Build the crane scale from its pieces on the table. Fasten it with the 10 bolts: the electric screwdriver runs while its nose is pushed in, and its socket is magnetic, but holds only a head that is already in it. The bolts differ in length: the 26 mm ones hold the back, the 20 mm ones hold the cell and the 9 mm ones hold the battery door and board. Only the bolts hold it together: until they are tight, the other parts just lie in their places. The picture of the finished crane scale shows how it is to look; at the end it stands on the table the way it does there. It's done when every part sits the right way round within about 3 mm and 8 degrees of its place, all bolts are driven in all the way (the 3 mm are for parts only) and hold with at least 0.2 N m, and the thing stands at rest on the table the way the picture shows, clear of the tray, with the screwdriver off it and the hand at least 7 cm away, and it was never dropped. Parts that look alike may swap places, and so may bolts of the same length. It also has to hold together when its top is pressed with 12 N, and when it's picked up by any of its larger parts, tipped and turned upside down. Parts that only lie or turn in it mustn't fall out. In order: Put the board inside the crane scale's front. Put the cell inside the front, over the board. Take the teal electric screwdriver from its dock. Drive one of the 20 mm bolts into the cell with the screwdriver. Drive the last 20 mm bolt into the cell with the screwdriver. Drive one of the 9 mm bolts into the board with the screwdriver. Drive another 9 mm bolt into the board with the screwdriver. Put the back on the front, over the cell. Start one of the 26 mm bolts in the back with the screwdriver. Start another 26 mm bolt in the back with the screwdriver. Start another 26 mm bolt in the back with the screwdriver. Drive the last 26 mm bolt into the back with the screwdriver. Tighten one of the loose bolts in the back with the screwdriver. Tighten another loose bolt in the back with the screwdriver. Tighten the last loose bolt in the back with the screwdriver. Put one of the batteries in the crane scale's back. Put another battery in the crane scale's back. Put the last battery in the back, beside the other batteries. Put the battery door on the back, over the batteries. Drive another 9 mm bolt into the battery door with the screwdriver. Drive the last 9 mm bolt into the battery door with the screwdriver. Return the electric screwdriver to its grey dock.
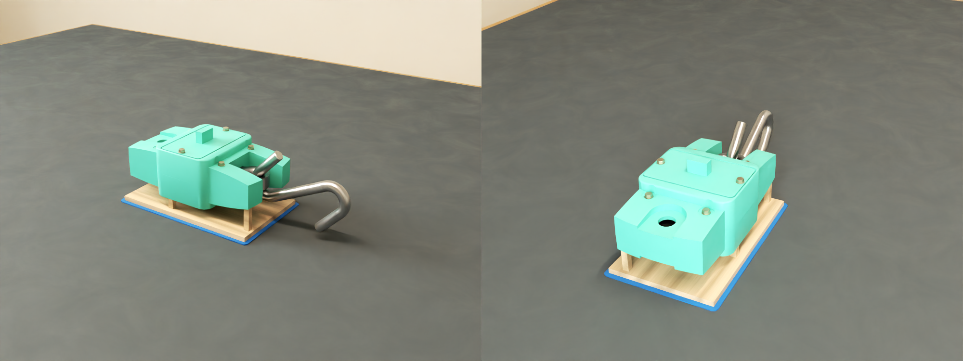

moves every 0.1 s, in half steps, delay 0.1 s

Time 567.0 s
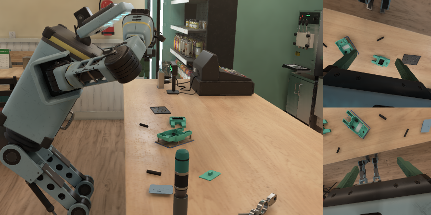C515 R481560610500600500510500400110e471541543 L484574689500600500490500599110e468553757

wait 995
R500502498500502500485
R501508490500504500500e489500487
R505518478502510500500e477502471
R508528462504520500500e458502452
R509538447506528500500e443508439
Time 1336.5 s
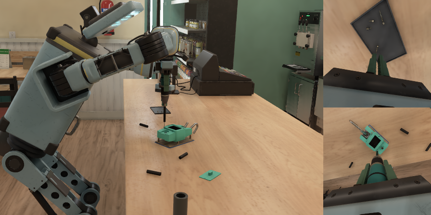C515 R508582638501600501509501400037e493529562 L509638783500600501414500550007e433572776

hold
hold
hold
hold
hold
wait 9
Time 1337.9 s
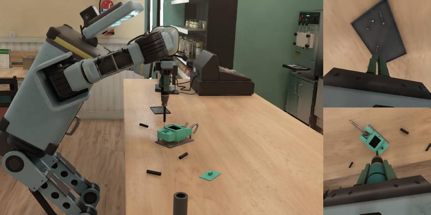C515 R508582638501600501509501400037e493529562 L509638783500600501414500550007e433572776

hold
hold
hold
hold
hold
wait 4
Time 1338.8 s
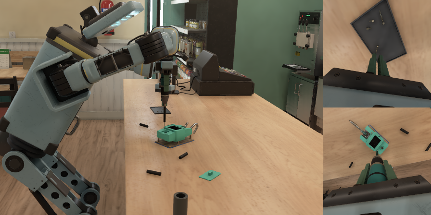C515 R508582638501600501509501400037e493529562 L509638783500600501414500550007e433572776

hold
hold
hold
hold
hold
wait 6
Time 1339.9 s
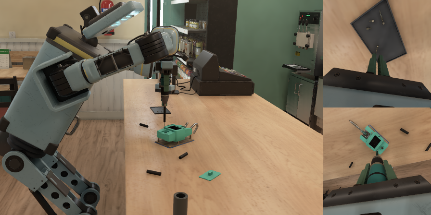C515 R508582638501600501509501400037e493529562 L509638783500600501414500550007e433572776

hold
hold
hold
hold
hold
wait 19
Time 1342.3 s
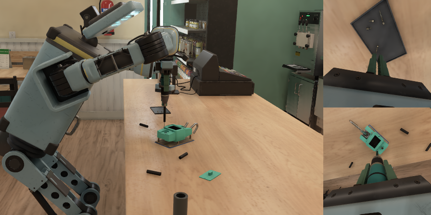C515 R508582638501600501509501400037e493529562 L509638783500600501414500550007e433572776

hold
hold
hold
hold
hold
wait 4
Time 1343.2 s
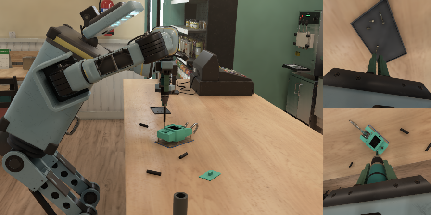C515 R508582638501600501509501400037e493529562 L509638783500600501414500550007e433572776

hold
hold
hold
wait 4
R500498500
R500500500
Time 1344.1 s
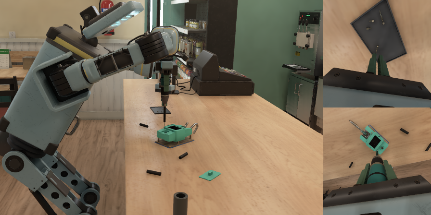C515 R508582638501600501509501400037e493529562 L509638783500600501414500550007e433572776

R500502500
R500504500
R500508498
R500508498
R500506500
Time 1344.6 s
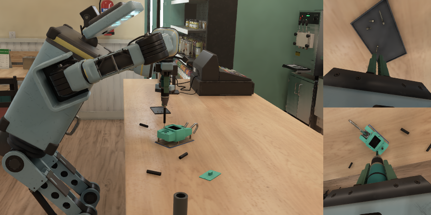C515 R508584638501600501509501400037e494530562 L509638783500600501414500550007e433572776

R500504500
R500502500
hold
hold
R500498500
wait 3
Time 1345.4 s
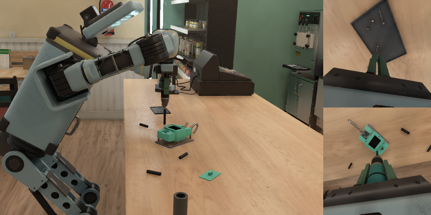C515 R508585638501600501509501400037e494530561 L509638783500600501414500550007e433572776

hold
hold
hold
hold
hold
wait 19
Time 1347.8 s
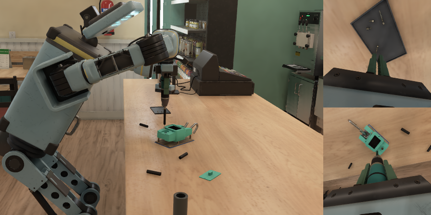C515 R508585638501600501509501400037e494530561 L509638783500600501414500550007e433572776

hold
hold
hold
hold
hold
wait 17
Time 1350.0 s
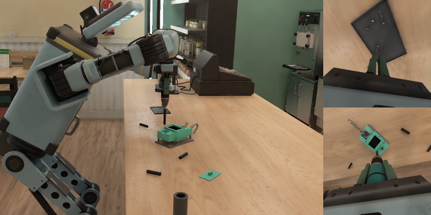C515 R508585638501600501509501400037e494530561 L509638783500600501414500550007e433572776

hold
hold
hold
hold
hold
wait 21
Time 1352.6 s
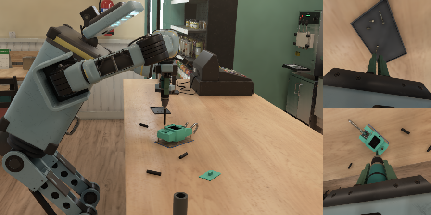C515 R508585638501600501509501400037e494530561 L509638783500600501414500550007e433572776

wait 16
R500500500 L500502498
R500502500 L500504494
R500506500 L497508488
R498512498 L495510482498500498500
R498514498 L493512484
R498510498 L495514490
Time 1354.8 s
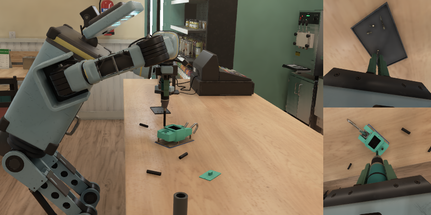C515 R508588638501600501509501400037e494531561 L509640780501600500414501550007e433572776

R500508498 L498514496
R500506500 L498510498
R500506500 L500508500
R500510500
hold
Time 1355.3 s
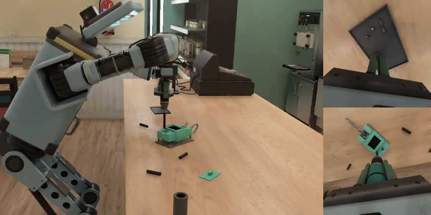C515 R507590637501600501509501400037e495533561 L508642779501600500414501550007e432573776

hold
L500502500500500500497
hold
R498508502 L502502500
hold
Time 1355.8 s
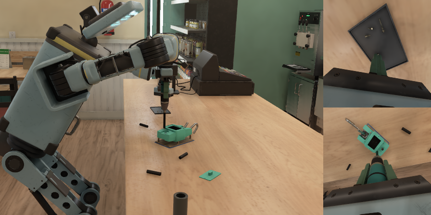C515 R507590637501600500509500400037e495533561 L508642779501600500413501550000e432573776

hold
L500502500500500500497
hold
hold
hold
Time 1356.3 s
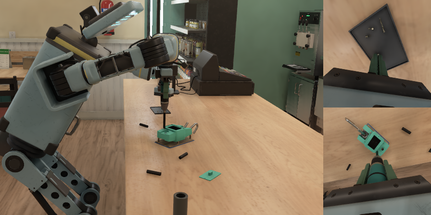C515 R507590638501600500509500400037e495533561 L508642779501600500414501550002e432573776

R500506500
hold
hold
R500506502
hold
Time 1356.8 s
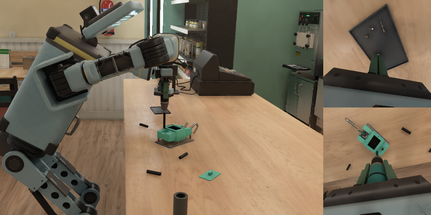C515 R507590637501600500509500400037e495533561 L508642779501600500414501550002e432573776

L502500502
L502494502
R500508502 L502488502
L502488500
L500492500
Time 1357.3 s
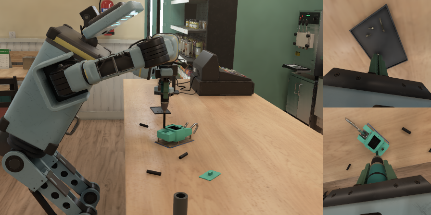C515 R507590638501600500509500400037e495533561 L508641779501600500414501550002e432573776

hold
hold
hold
hold
hold
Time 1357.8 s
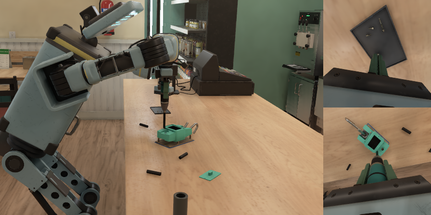C515 R507590638501600500509500400037e495533561 L508640779501600500413501550002e432573776

hold
hold
hold
hold
hold
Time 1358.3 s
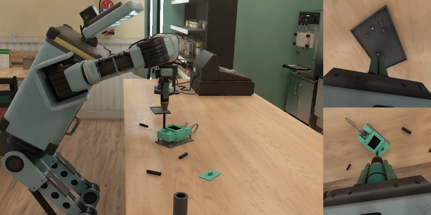C515 R507590638501600500509500400037e495533561 L508640779501600500414501550002e432573776

hold
hold
hold
R500508502
hold
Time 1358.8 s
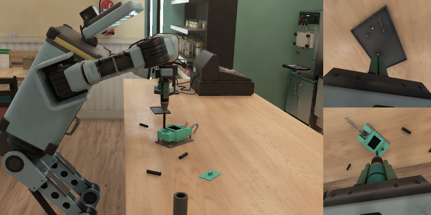C515 R507590638501600500509500400037e495533561 L508640779501600500414501550002e432573776

R500508502
hold
R500508502
hold
R498508500
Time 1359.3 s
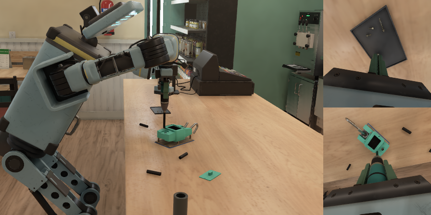C515 R507590638501600500509500400037e495533562 L508640779501600500414501550002e432573776

hold
R498508498
R500508498
hold
R502508500
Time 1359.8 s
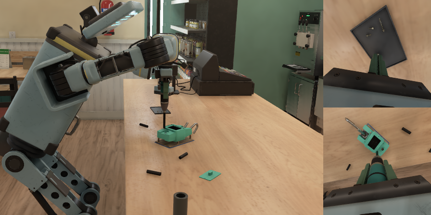C515 R507590637502600500509500400037e495533561 L508640779501600500414501550002e432573776

R502508500
R504508500
R504508502
hold
R500506504
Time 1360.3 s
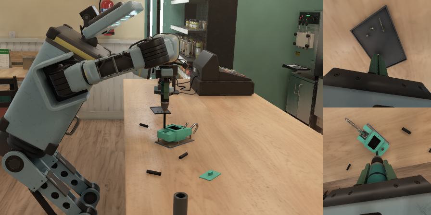C515 R508590637501600500509500400037e495533561 L508640779501600500414501550002e432573776

hold
hold
hold
R498508500
hold
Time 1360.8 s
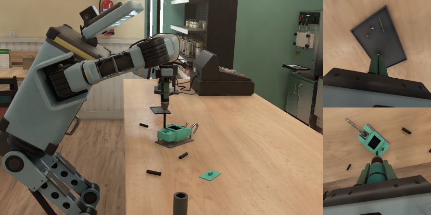C515 R508590638501600500509500400037e495533562 L508640779501600500414501550002e432573776

hold
hold
hold
hold
hold
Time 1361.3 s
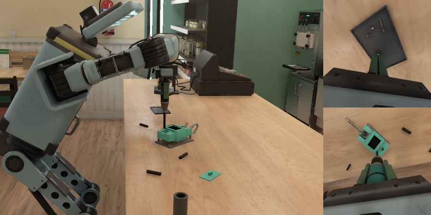C515 R507590638501600500509500400037e495533562 L508640779501600500414501550002e432573776

hold
hold
hold
hold
hold
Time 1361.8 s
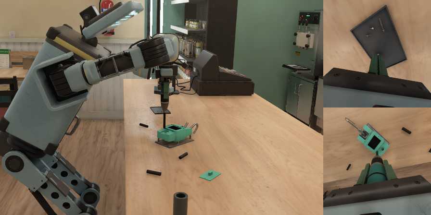C515 R507590638501600500509500400037e495533562 L508640779501600500414501550002e432573776

hold
hold
hold
hold
R502508502
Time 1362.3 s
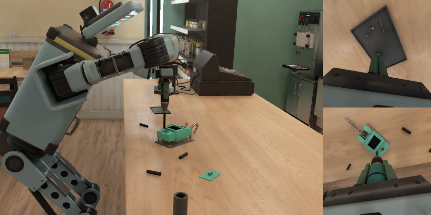C515 R507590638501600500509500400037e495533562 L508640779501600500414501550002e432573776

R502506504
hold
R498508504
R498508502
R496508500
